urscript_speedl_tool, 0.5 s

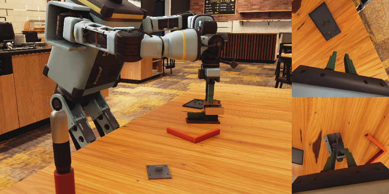R 243 270 1077, 0 100 -1, -2 -1 -100, 29. L 309 216 1463, 0 100 -1, -23 1 97, 25. Base. Camera 369, 0 24 97, 100 1 0

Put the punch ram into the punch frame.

speedl(in_tool([0.036, -0.028, 0.006, 0.01, -0.01, 0.05]), a=5) # right
rq_move(255) # right
speedl(in_tool([0.000, 0.000, 0.000, 0.00, 0.00, 0.00]), a=5) # left
rq_move(198) # left
set_base([0.000, 0.000, 0.000])
